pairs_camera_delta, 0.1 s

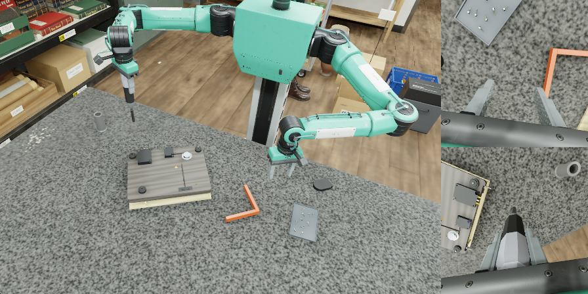R -360 -232 1213, -6 72 69, -69 -53 49, 32. L 220 99 1142, -5 75 66, -97 11 -20, 62. Base. Camera 1751, 6 -72 -69

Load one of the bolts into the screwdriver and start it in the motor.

R: position x=-1 y=-1 z=+0 rotation rx=-0.1 ry=+0.1 rz=-0.1 grip=-10 | L: position x=-1 y=-1 z=+0 rotation rx=+0.0 ry=+0.1 rz=-0.1 | base forward=+0 left=+11 turn_left=+0.1
